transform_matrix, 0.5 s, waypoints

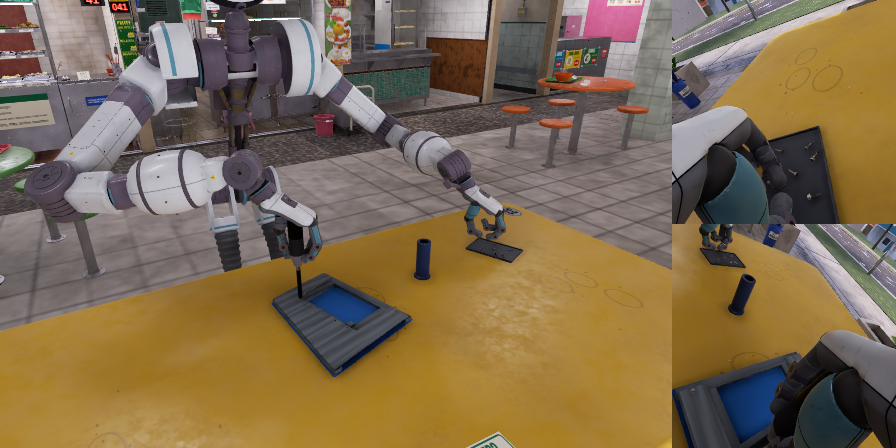R 565 -27 917, -3 -1 -100, 57 82 -2, 24, tips 19 31 153, 33 73 154, 7 77 154. L 530 614 790, 9 -7 -99, -76 -65 -2, 0, tips 24 -44 133, 27 -73 135, 9 -54 93. Base. Camera 1529 -368 1458, -83 38 -42, 43 90 -3
right matrix: -0.820 0.572 -0.031 0.565 0.572 0.820 -0.005 -0.027 0.022 -0.022 -1.000 0.917; gripper: 0.024; thumb: 0.019 0.031 0.153; index: 0.033 0.073 0.154; middle: 0.007 0.077 0.154
left matrix: 0.649 -0.756 0.087 0.530 -0.753 -0.655 -0.069 0.614 0.109 -0.021 -0.994 0.790; gripper: 0.000; thumb: 0.024 -0.044 0.133; index: 0.027 -0.073 0.135; middle: 0.009 -0.054 0.093
base: 0.000 0.000 0.000

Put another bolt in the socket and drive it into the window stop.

right matrix: -0.820 0.572 -0.033 0.567 0.572 0.820 -0.006 -0.025 0.024 -0.023 -0.999 0.916; gripper: 0.009; thumb: 0.022 0.061 0.143; index: 0.031 0.060 0.149; middle: 0.007 0.060 0.146
left matrix: 0.649 -0.756 0.088 0.530 -0.753 -0.655 -0.069 0.614 0.109 -0.021 -0.994 0.790
